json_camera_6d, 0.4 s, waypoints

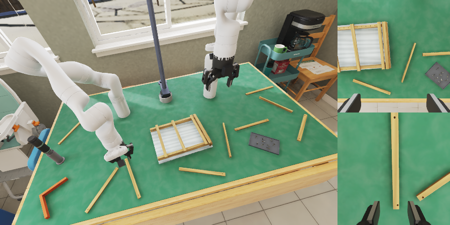R -220 225 754, 10 68 72, -89 38 -24, 40. L 214 -113 661, 10 69 72, 97 -22 8, 85. Camera 795, -10 -69 -72
{"right": {"position": [-0.220, 0.225, 0.754], "rotation": [0.441, 0.623, -0.646, -0.892, 0.382, -0.242], "gripper": 0.040}, "left": {"position": [0.214, -0.113, 0.661], "rotation": [-0.211, -0.692, 0.690, 0.972, -0.220, 0.077], "gripper": 0.085}}

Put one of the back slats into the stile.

{"right": {"position": [-0.226, 0.238, 0.765], "rotation": [0.444, 0.620, -0.647, -0.891, 0.382, -0.245], "gripper": 0.040}, "left": {"position": [0.214, -0.113, 0.661], "rotation": [-0.211, -0.693, 0.689, 0.972, -0.220, 0.076], "gripper": 0.085}}
